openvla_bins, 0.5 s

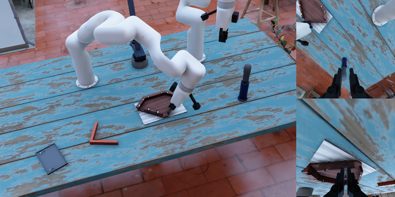R 124 30 1524, -31 57 76, -50 58 -64, 6. L 345 -289 1447, 8 74 66, 43 -63 65, 17. Camera 1113, -7 -74 -67

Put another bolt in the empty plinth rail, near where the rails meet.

128 130 131 128 128 128 0 128 128 128 128 128 128 50
